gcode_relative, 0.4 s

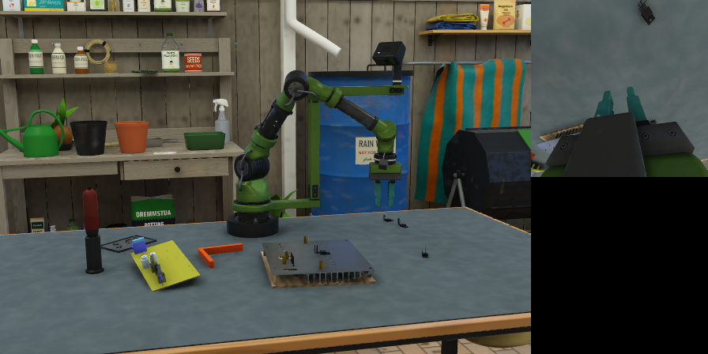R 157 390 110, 0 0 -100, 26 96 0, 28. Camera 1863 -316 510, -97 19 -17, 19 98 -1

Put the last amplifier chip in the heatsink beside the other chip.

G91 G1 X-50.1 Y54.7 Z-15.3 A0.1 B0.1 C15.8 S27.7
